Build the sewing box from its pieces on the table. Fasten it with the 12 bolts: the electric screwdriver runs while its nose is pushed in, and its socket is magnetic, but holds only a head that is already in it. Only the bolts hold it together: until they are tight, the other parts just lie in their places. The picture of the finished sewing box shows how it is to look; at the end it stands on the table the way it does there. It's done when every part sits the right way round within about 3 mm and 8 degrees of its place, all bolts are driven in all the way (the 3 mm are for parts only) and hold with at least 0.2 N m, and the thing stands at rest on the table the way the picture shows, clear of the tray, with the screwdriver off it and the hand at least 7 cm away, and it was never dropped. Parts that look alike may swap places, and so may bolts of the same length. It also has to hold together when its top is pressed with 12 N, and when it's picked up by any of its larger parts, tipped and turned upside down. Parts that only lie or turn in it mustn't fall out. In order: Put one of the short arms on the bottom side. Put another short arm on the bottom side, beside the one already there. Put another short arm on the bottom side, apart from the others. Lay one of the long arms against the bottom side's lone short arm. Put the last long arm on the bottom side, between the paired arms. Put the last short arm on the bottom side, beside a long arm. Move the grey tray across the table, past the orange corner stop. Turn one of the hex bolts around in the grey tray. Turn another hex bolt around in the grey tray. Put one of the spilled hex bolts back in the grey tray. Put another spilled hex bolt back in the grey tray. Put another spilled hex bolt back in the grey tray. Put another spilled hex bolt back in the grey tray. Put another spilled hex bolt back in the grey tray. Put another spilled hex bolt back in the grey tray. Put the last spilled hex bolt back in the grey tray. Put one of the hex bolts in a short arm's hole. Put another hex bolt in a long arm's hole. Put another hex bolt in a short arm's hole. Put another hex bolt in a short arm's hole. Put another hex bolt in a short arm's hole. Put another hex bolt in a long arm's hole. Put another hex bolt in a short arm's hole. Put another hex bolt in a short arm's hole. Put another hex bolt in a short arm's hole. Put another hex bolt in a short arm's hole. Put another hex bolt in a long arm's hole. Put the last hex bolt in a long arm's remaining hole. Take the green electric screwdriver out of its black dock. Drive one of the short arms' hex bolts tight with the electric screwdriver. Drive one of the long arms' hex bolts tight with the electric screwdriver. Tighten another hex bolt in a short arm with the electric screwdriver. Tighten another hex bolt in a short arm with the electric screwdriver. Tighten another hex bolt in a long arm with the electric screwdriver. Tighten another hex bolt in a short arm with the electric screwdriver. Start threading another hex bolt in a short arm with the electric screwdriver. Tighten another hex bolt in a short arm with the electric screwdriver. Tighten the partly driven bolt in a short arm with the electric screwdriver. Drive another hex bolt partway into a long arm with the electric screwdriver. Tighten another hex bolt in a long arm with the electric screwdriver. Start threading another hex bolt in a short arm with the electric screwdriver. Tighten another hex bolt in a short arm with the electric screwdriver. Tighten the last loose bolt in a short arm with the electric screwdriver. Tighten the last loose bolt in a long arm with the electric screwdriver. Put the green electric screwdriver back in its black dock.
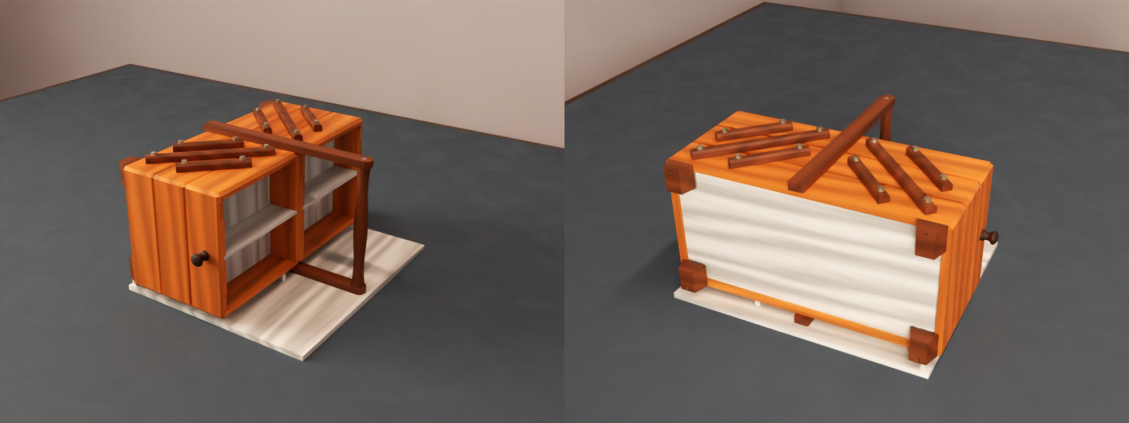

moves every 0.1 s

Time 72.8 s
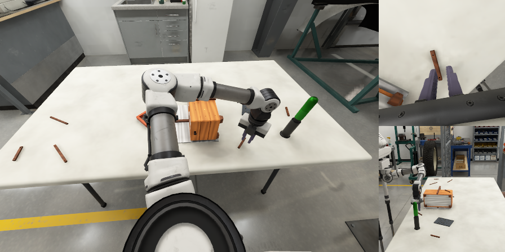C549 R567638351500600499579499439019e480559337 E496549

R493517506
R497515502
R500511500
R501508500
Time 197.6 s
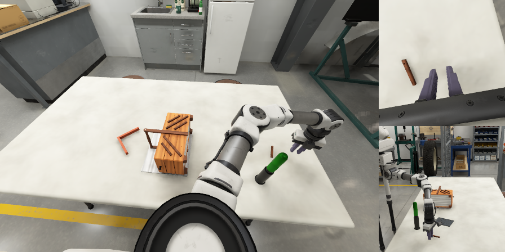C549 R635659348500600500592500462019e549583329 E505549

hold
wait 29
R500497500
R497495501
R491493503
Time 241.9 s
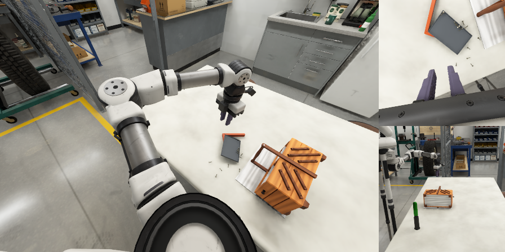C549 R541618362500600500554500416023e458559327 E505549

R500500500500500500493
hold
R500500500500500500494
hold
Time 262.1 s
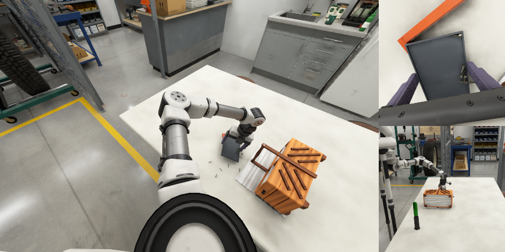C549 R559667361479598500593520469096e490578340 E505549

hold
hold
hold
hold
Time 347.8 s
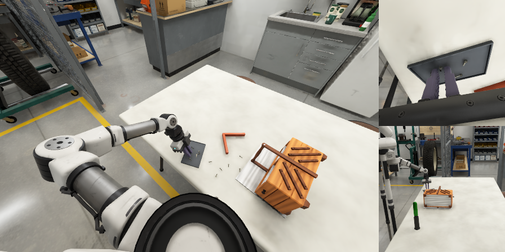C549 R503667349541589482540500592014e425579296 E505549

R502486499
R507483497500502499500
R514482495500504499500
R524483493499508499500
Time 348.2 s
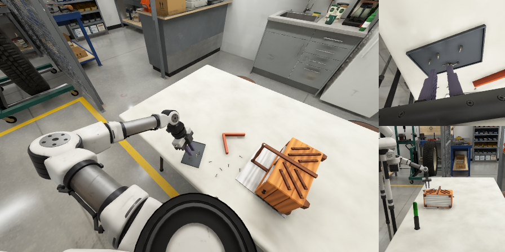C549 R507660347541589480543500590020e425575296 E505549

R533485490499512499500
R540487487499515498500e515502524
R545489484499516498500
R548492483499516498500
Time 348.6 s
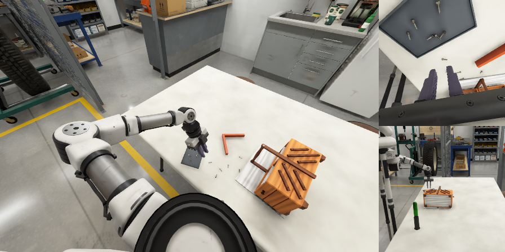C549 R524657342538588471561500579020e431577305 E505549

R549497483498517498500
R549499484498517498500
R548501485498516498500
R545504485498516498500
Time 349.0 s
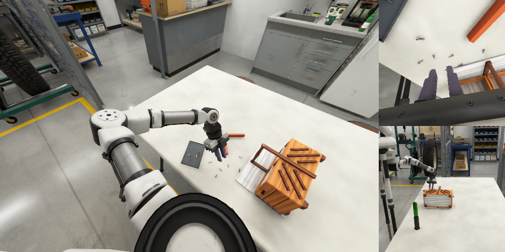C549 R544656335532586460578500562020e445579320 E505549

R542506486498515498500e538516528
R539509488498513499500
R534510490499511499500
R528510492499509499500
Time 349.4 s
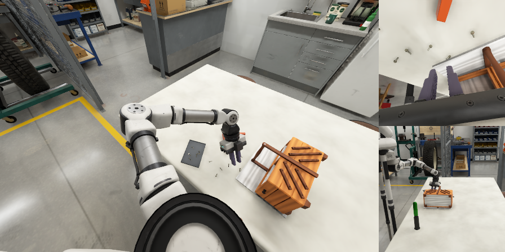C549 R559657330525584452588500547020e460582330 E505549

R522512493499507499500
R515513496
R509512497500502500500
R505509498
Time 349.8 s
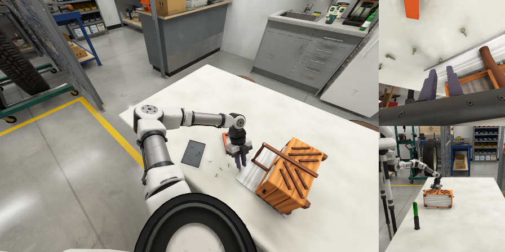C549 R565662328523584450591500541020e468586334 E505549

R502506499
hold
hold
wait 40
R500500500500500500496
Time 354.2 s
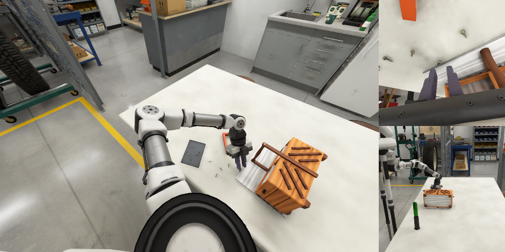C549 R565663328523584450591500542020e469587334 E505549

R500502500
R500504500
R500506500
R500507500
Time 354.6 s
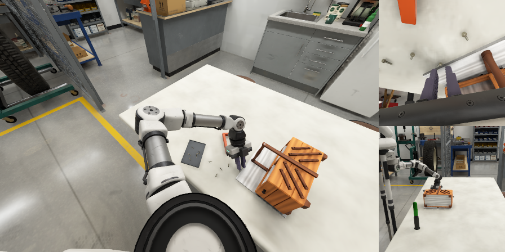C549 R565665328523584450591500542016e469588334 E505549

R500507500500500500496
R500507500
R500506500
R501505499
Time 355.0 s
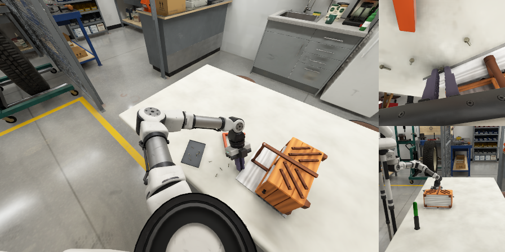C549 R565668328523584450591500541012e469589334 E505549

hold
R500501500
R500501500500500500497
hold
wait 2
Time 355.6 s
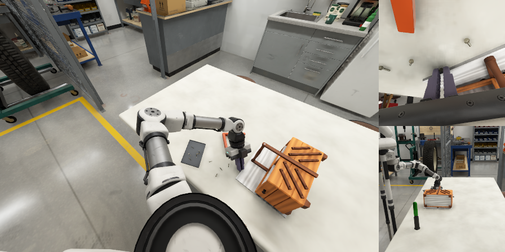C549 R565668328523584450591500541008e470589334 E505549

R500501500500500500497
hold
hold
hold
hold
R500501500500500500506
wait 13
R500499500
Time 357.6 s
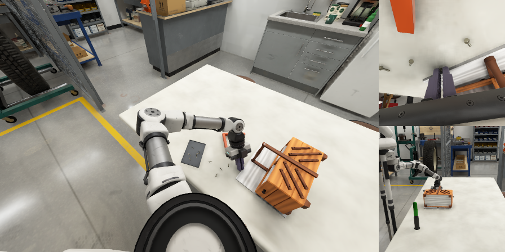C549 R565668328523584450591500541006e469590334 E505549

R500497500
R500493500
R500489500
R498485501500499500500
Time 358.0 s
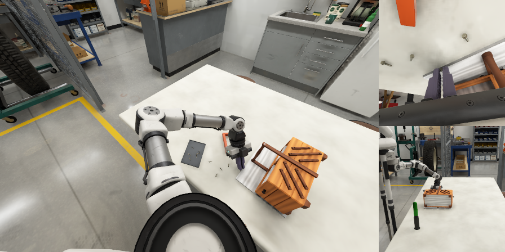C549 R565665328523584450591500542006e469588334 E505549

R494482503500498500500
R486482506500495500500
R477483509500492500500e472491487
R469485513500488500500
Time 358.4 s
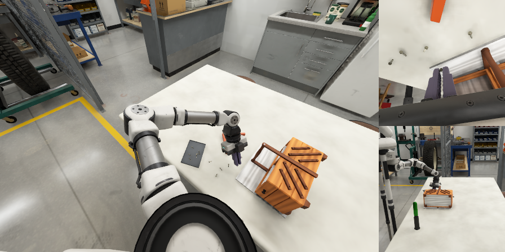C549 R558658331527584453587500550006e462584331 E505549

R462487516500484500500
R457491518500482500500
R454493518499482500500
R453496519499482500500
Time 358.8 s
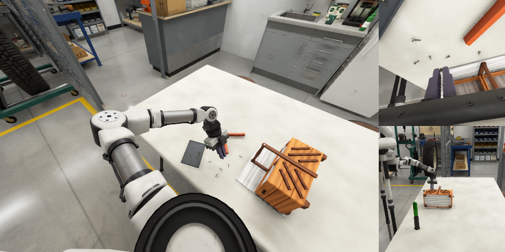C549 R540655339538584461572500570006e445580320 E505549

R453499521500482500500
R454502521500482500500e469500467
R455503521500482500500
R457505519500483500500
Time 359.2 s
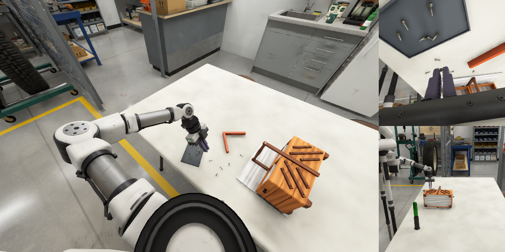C549 R521653347547584472551500586006e432577306 E505549

R461507517500484500500
R466512514500486501500
R471514512500489501500
R478515509500492500500
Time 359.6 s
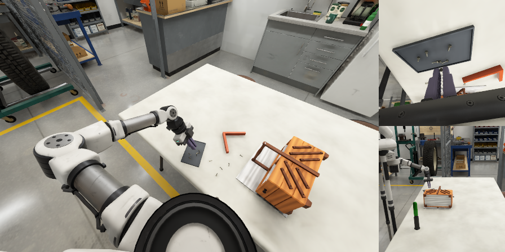C549 R507658353551584481535500594006e426578297 E505549

R485515507500495500500
R491514504
R496512502
R499509501
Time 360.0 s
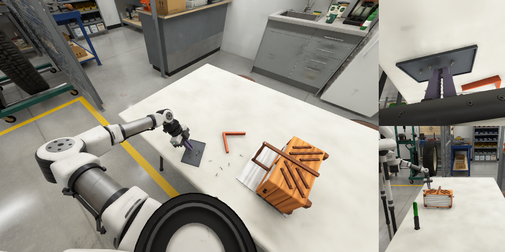C549 R504663354552584483532500595006e425581296 E505549

R500507501
R500507500
R500506500
R500504500500499500514
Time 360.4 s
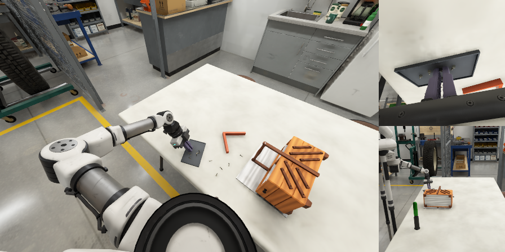C549 R504666354552584483532500595006e425582296 E505549

R500501500500499500506
hold
hold
R500500500500500500496
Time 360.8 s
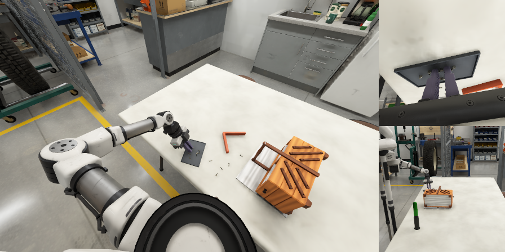C549 R504666354552584483531500595012e425582296 E505549

hold
hold
R500500500500500500496
hold
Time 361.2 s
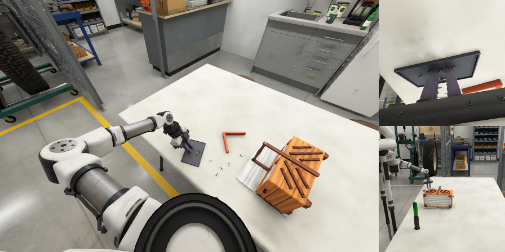C549 R504666354552584483531500595016e425582296 E505549

hold
hold
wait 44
R500497500
R500493500500500500510
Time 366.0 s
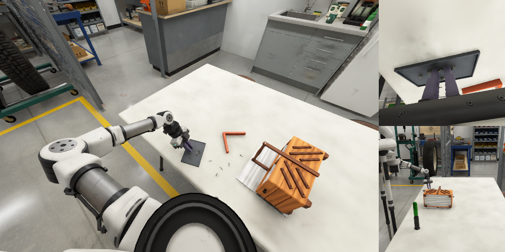C549 R504665354552584483531500595012e425582296 E505549

R500489500
R502486500
R507483499501501501500
R514481498501503501500
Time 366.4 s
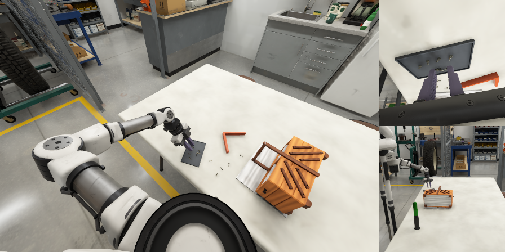C549 R505660354551584483531500595022e425578296 E505549

R524481497501504502500
R533484496501505504500
R542487494502506505500
R547490493502507505500
